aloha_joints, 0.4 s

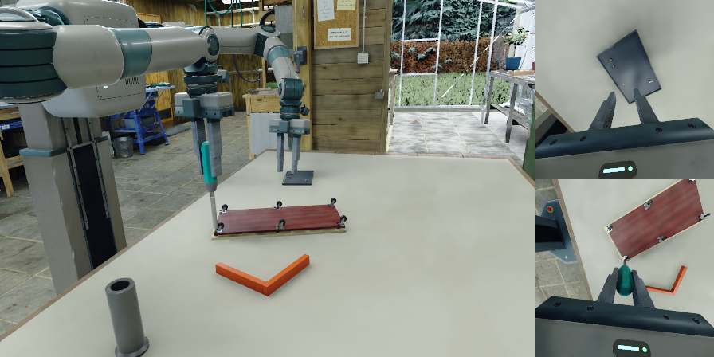R joints 79 44 -84 125 -97 94 7, 486 -185 928, 0 0 -100, 96 -28 0, 28. L joints 91 50 -120 110 -92 55 136, 529 259 801, -4 -17 -98, 98 -20 0, 42. Torso joints 715. Base. Camera 882 -897 1156, -33 89 -30, 94 33 -5
[1.583, 0.871, -2.086, 1.913, -1.613, 0.964, 2.377, 0.33, 1.381, 0.763, -1.458, 2.188, -1.698, 1.634, 0.124, 0.22, 0.715, 0.000, 0.000, 0.000]

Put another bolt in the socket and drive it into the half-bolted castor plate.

[1.572, 0.870, -2.085, 1.906, -1.615, 0.955, 2.372, 0.33, 1.374, 0.764, -1.461, 2.185, -1.706, 1.630, 0.120, 0.00, 0.715, 0.000, 0.000, 0.000]
